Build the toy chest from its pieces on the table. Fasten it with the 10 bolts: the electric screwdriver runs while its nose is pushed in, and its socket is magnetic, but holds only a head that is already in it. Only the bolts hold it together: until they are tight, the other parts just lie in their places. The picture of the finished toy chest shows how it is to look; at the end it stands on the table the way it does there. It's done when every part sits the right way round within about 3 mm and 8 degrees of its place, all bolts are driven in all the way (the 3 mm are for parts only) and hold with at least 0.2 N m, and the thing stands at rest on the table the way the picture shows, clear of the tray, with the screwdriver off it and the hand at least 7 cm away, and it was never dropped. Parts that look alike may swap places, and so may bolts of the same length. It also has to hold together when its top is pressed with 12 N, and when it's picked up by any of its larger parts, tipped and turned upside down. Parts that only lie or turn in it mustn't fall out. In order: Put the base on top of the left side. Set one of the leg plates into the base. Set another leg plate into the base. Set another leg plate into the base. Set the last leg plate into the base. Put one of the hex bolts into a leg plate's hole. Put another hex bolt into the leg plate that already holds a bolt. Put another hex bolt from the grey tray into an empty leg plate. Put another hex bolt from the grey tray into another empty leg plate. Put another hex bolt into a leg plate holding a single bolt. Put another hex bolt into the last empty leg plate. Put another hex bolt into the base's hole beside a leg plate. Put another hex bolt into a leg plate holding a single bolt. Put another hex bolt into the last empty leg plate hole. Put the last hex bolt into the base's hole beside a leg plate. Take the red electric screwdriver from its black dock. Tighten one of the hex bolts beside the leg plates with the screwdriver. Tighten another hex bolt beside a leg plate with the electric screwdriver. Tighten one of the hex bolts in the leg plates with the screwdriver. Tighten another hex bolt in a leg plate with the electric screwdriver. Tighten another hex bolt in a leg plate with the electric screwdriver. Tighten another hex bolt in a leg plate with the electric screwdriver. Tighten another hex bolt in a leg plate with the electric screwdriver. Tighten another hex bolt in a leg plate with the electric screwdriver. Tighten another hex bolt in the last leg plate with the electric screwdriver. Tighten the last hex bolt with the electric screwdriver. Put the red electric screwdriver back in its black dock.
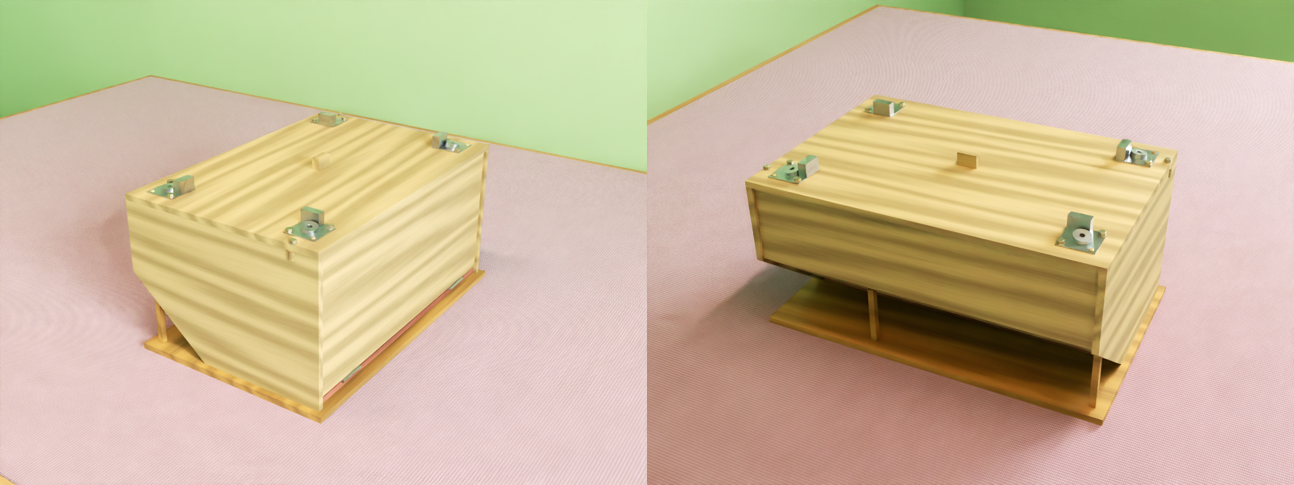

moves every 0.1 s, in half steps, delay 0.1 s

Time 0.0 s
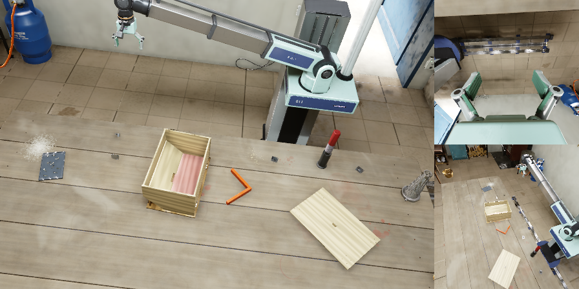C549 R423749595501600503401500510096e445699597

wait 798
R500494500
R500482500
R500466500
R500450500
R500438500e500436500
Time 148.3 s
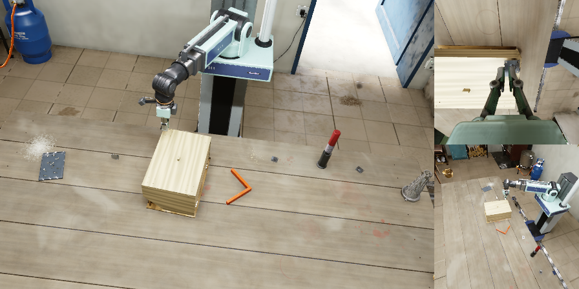C549 R470789513501600500518500598007e483731536

R508526497
R500518500
R498512501
hold
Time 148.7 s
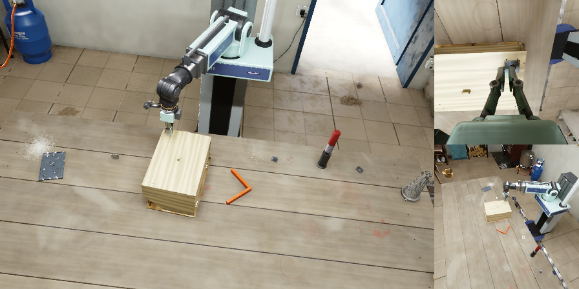C549 R472792512502600500520500598007e484734535

R500504500
hold
hold
hold
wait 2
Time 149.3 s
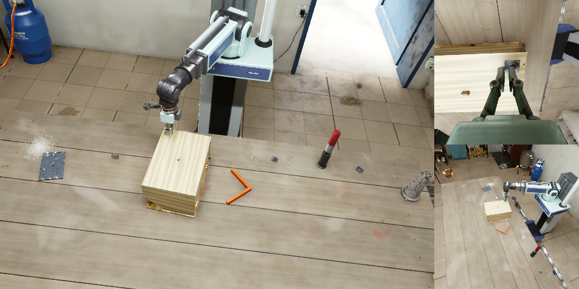C549 R472793512502600500520500598007e484734535

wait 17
R500504503
R500508503
R500510503
R498508501
R498506501
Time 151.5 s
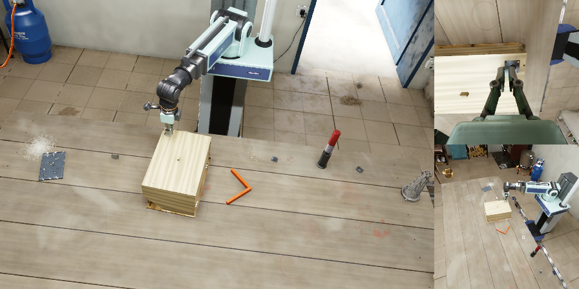C549 R472795512502600500520500598007e484735536

R498504501
R500506500
R500508500
hold
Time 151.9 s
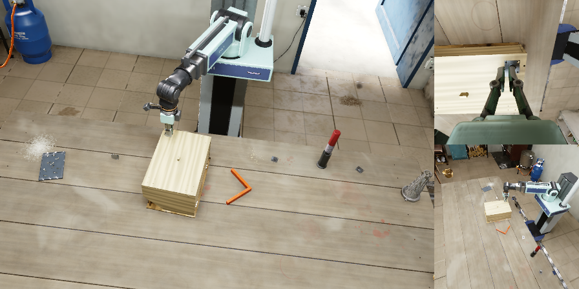C549 R472795512502600499520500598007e484735536

hold
hold
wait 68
R498504501500500500515
hold
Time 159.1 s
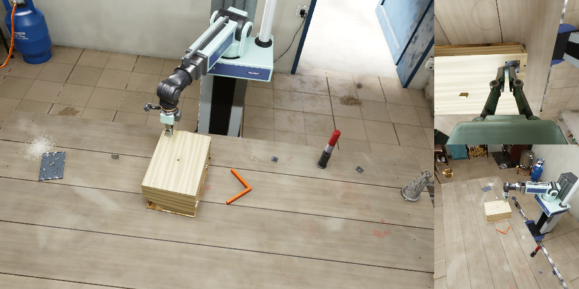C549 R472795512502600499520500598007e484736536

hold
hold
R499502498
R499484498500502500500
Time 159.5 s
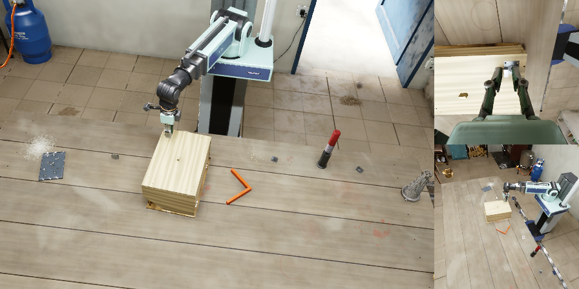C549 R472795512502600499520500598022e484736536

R496466498499504498503
R472454498487518492500
R443456496477534485507
R416474496465548478500
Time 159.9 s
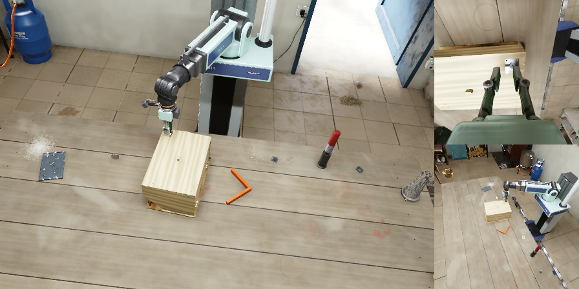C549 R469790512504600496525503597029e482732536

R405496494460554475505
R404514493457558474500
R404524493457558474505
R405530494457558474500
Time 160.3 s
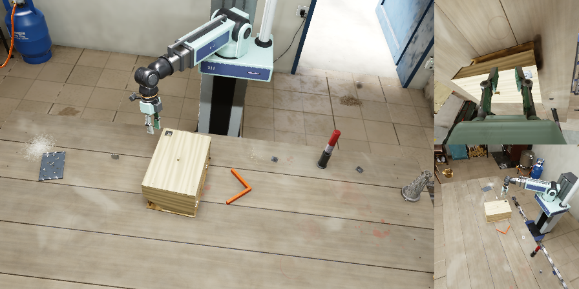C549 R452790511513593467559520578037e462734549

R405536494457558474505
R408542495457560474500
R409548494459560473500
R413552496459560473500
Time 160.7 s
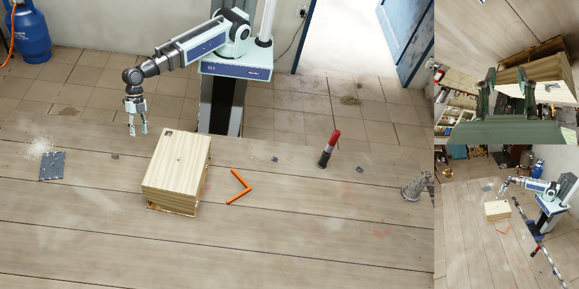C549 R435796510511580440584524548042e450746560

R416556496457558474500
R420560495457558474500
R426564496457558474504
R430570496459560473500
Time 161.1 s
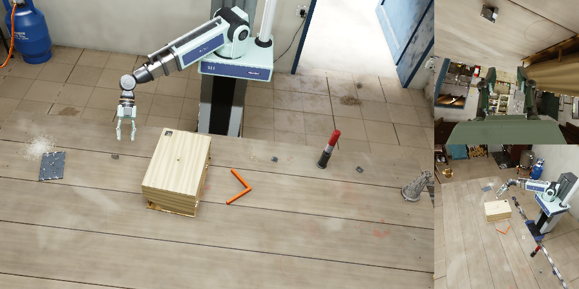C549 R421806509498561421598517511043e444762568

R434576498460558475500
R447578498464552477500
R460576499469544480500
R476564500479530488500
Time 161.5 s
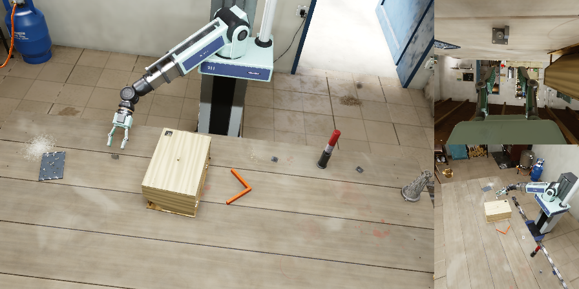C549 R412817509481545413598504481046e443777571

R488550501
R496534501496506498503
R498522501500502500500
R500514500
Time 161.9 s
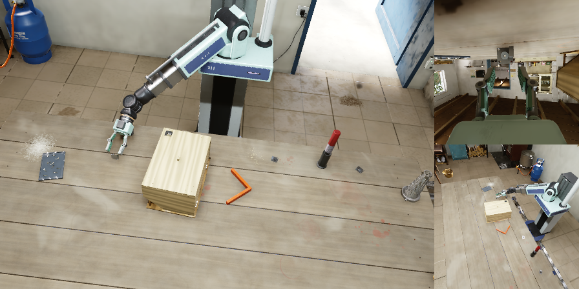C549 R410826510474540412596498471046e444789572

R500510500
R500506500500500500495
hold
hold
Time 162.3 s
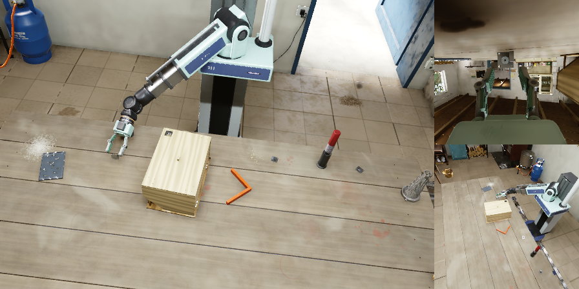C549 R410827510474540412596498471048e444790572

hold
hold
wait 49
R500506500502500499500
R499512498
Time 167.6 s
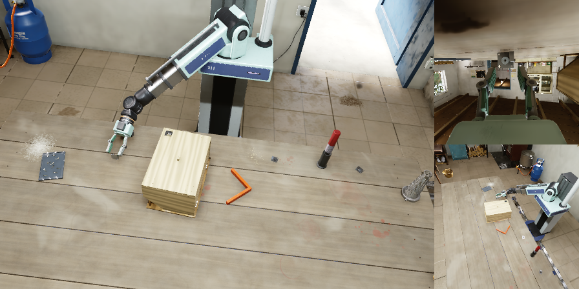C549 R410827510474540412596498471044e444790572

R499518498
R497520500502500499500
R498518501
R498514501
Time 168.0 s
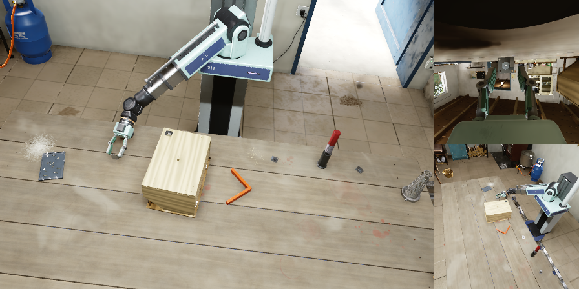C549 R409830510474541412596498471044e444792571

R500512500
R500508500
hold
hold
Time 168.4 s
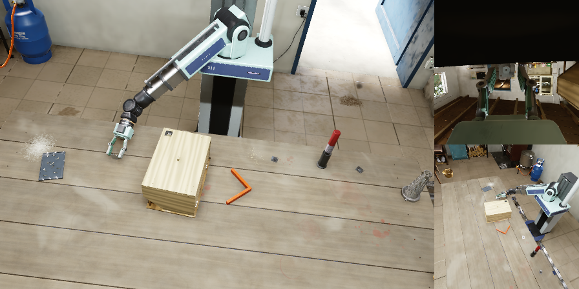C549 R409832510474541413596498471044e444794571

R500500500500500500460
R500500500500500500460
R500500500500500500460
R500500500500500500490
R500500500500500500490
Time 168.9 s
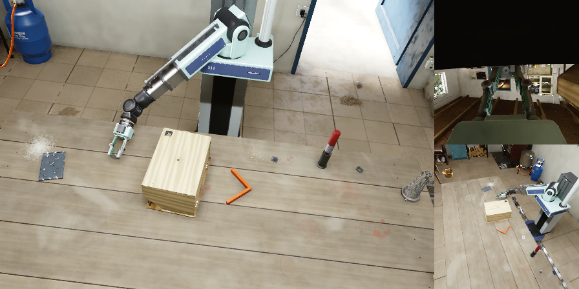C549 R409832510474541413596498471030e444794571

R500500500500500500490
R500500500500500500490
hold
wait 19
R500492500504496502500
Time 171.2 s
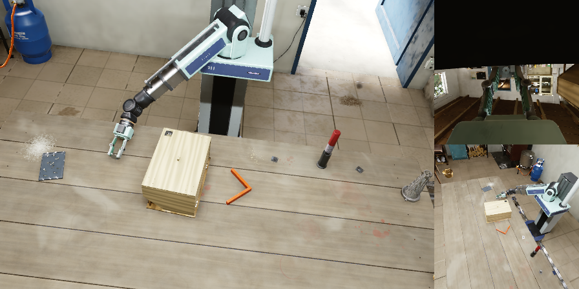C549 R409832510474541413596498471030e444794571

R500486500509490506500
R501484502521476512500
R504490502533462518500
R503494500542452524500
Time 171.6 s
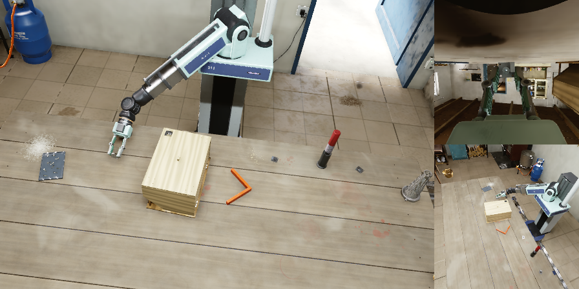C549 R410830510479546414598504478030e442791571

R503498500546448526500
R503500500547446525500
R503500500547446525500
R503500500547448525500
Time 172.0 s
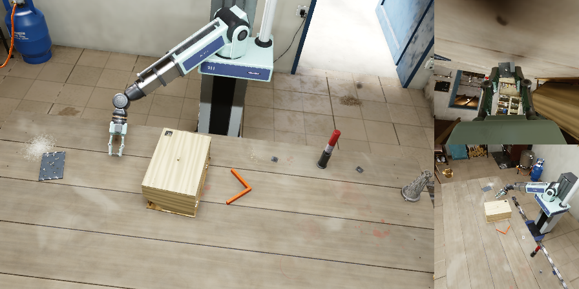C549 R410829509496566425597519512030e435782566

R503500500546448526500
R503500500546448526500
R503502500547446525500
R502500499549446527500
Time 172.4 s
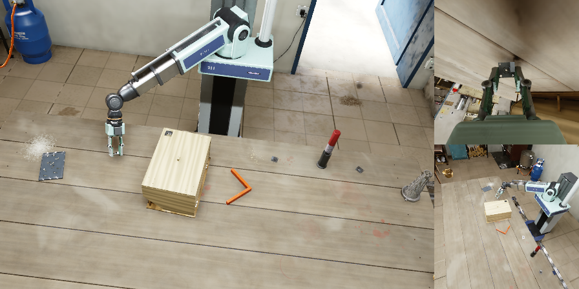C549 R411829509505584446585525546030e430773556

R502502499549446527500
R502500499546446526500
R502500499546448526500
R502500499546448526500
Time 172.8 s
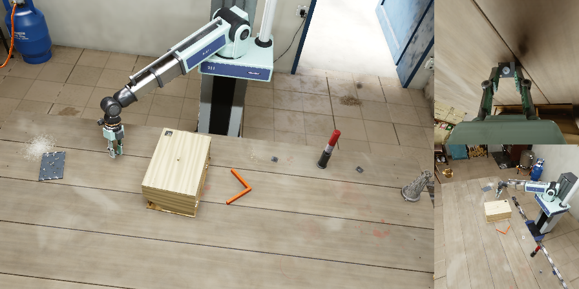C549 R412830509504596473562519576030e430768542

R502500499546448526500
R502504496540456521500
R501506492529468516500
R503510493516482508500
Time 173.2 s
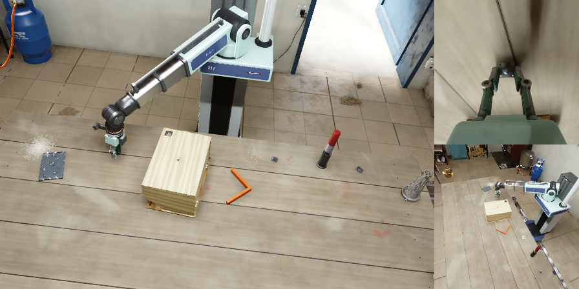C549 R412830509494600498535504593030e434766530

R502512496508492504500
R500512500
R500510500
R500506500
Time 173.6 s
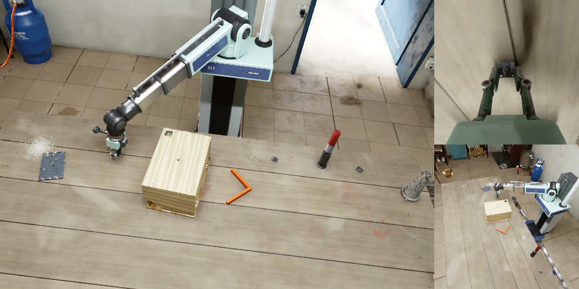C549 R413832508492600502530500595030e436768525

hold
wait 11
R500502500
R500506500
R500508500
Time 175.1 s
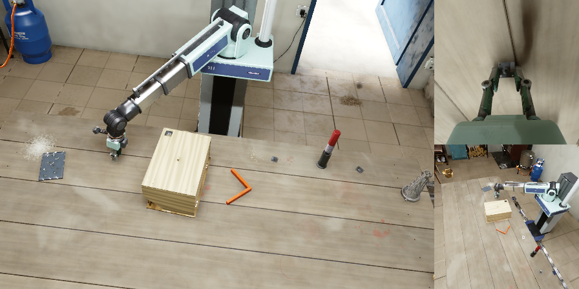C549 R413833508492600502530500595030e436769525

R500508500
R500506500
hold
R500502500500500500514
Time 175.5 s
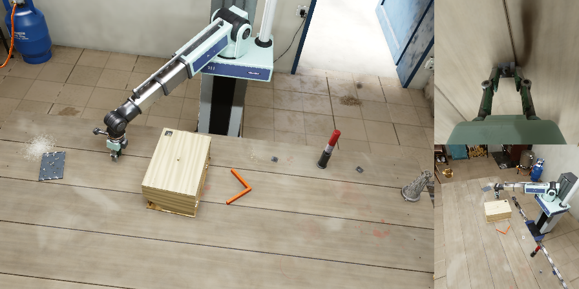C549 R413834508492600502530500595030e436770525

R500502500500500500512
hold
hold
hold
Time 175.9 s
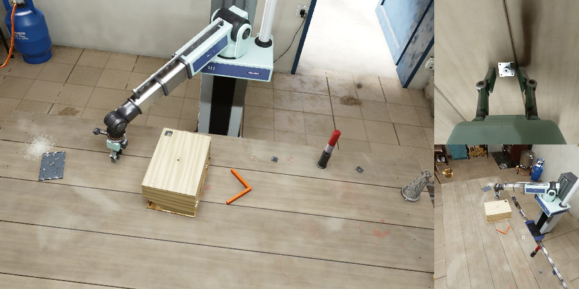C549 R413835508492600502530500595041e436770525

hold
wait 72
R500496500
R500482500
R502470499500496500503
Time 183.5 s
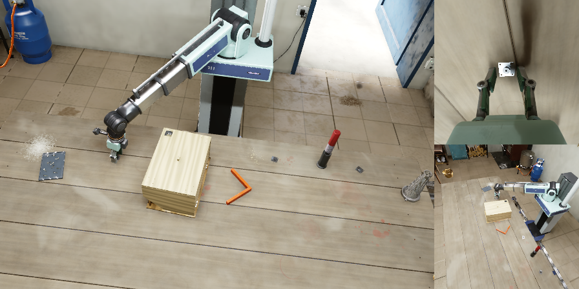C549 R413834508492600502530500595042e436769525

R502470499502480499503
R503478500503460498497
R501488502505442497500
R500492500507430495500
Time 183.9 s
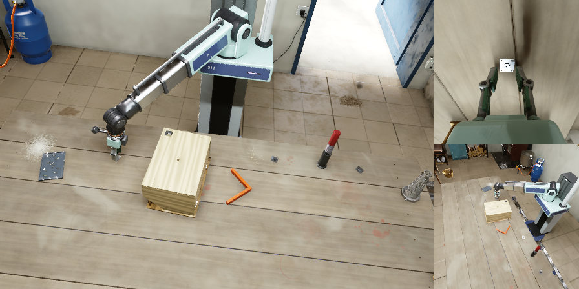C549 R413830508492600502512499599038e436766526

R500494500507426495500
R499496498507424495497
R498496501505424497500
R498496501505424497500
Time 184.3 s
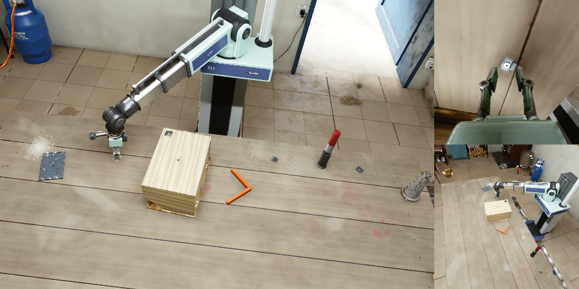C549 R414829508494600503469495595036e435765526

R498496501505422497500
R498496501505422497497
R498496501505424497500
R498496501505424497500
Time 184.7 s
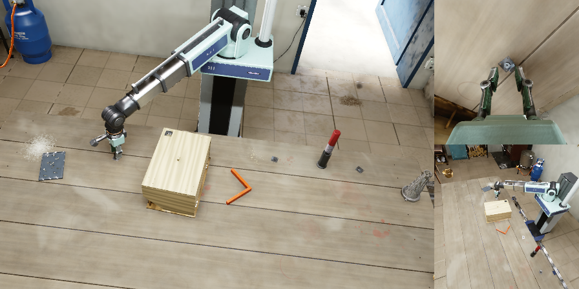C549 R414828509494600503434494575033e435764526

R500496500504424495500
R500498500504422495500
R500498503504424495500
R500498503505424497496
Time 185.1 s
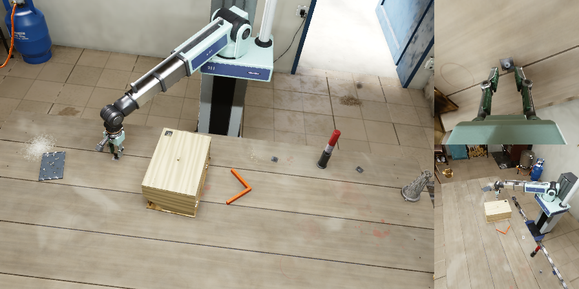C549 R415828509496600504406495534033e433764527

R498496504503424498500
R500496503503422498495
R498496504502422496500
R498498504502422496500
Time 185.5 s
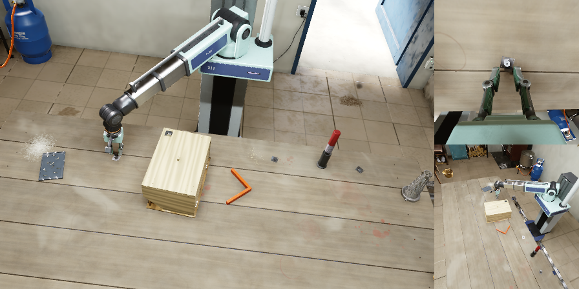C549 R415827511496600504401497490027e432763527

R498498504502424496500
R498498504500424497500
R498498504500424497497
R498498504500424497500
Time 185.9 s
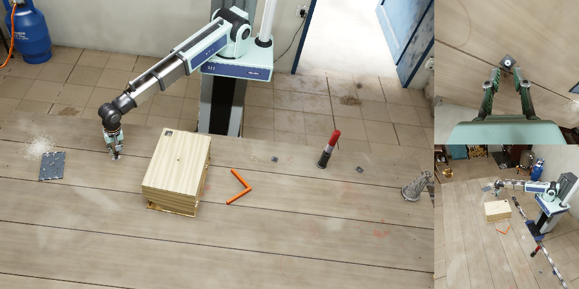C549 R414826512497600503415499447025e431763528

R498500504500424497500
R498500504500422497500
R498500504500422497500
R499500506500428497500
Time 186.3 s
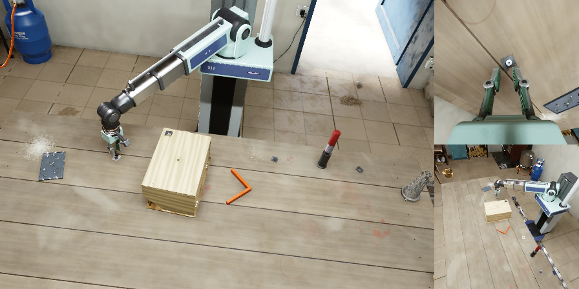C549 R413826513497600502442500419025e430763528

R496504508499444498500
R494508509500464500500
R496512508500482500500
R498512504
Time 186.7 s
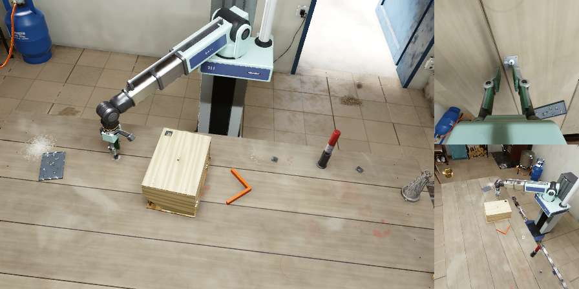C549 R412827515498600501469501405024e429763530

R501512502
hold
hold
R500502500
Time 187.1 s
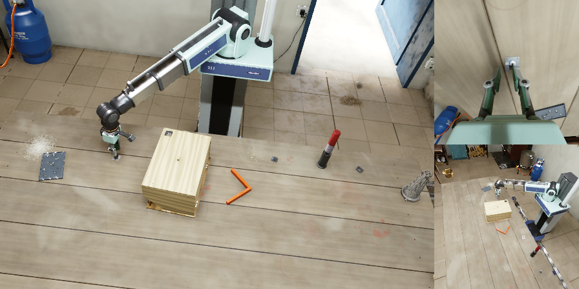C549 R412829515498600502471501404024e429765530

hold
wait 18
R500504500
R500512497499500498500
R500518497
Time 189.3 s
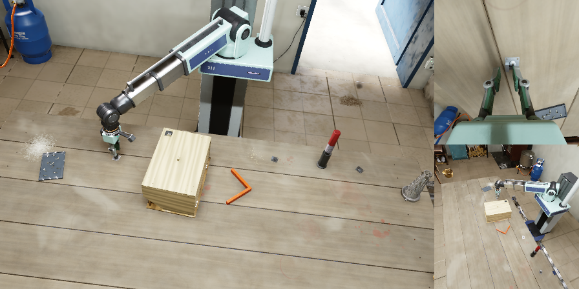C549 R412829515498600502471501404024e429765530

R500520497
R500518500
R500514500
hold
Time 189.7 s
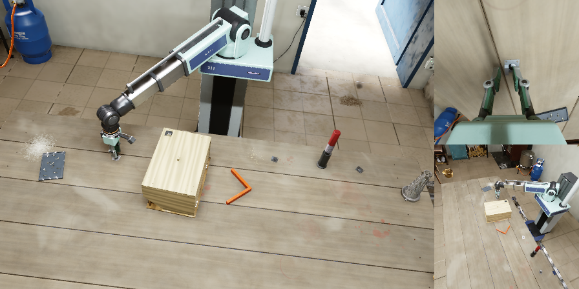C549 R412833515499600501471501404024e429768530

R498504501
R500502500500500500475
hold
R500500500
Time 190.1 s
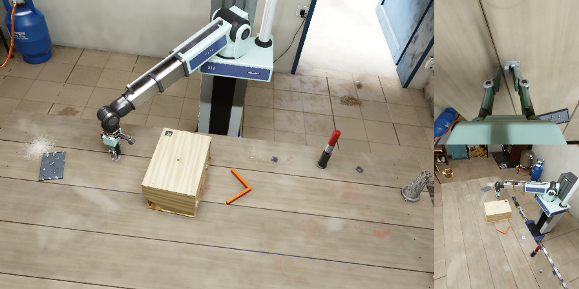C549 R412833515499600501471501404025e429769530

hold
hold
hold
hold
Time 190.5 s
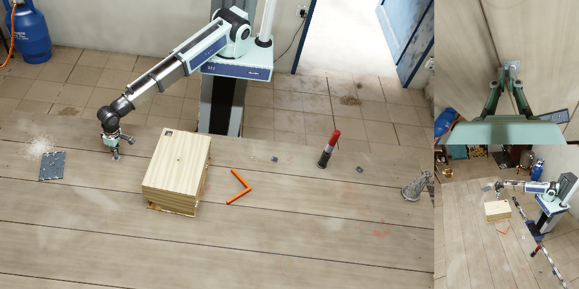C549 R412833515499600501471501404007e429769530

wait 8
R500492500
R500472500
R505446494500510500500
R515418487500524500500
R527402473500540500500
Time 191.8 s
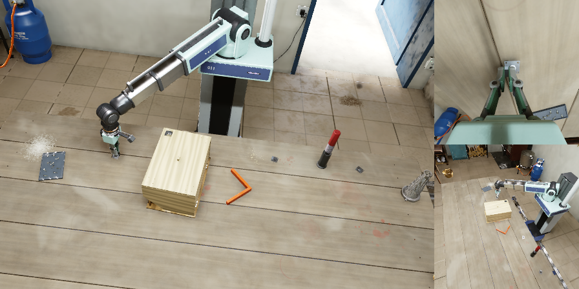C549 R413826514499600501466500406007e430762529

R540396457500552500500
R553400443500558500500
R560406430500562500500
R567414422500562500500
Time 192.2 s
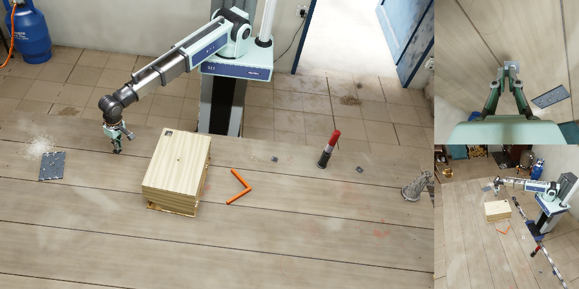C549 R420811507498600501442500419007e434751525

R572424419500562497500
R577432418500562497500
R581436417499562498500
R583442416500562500500
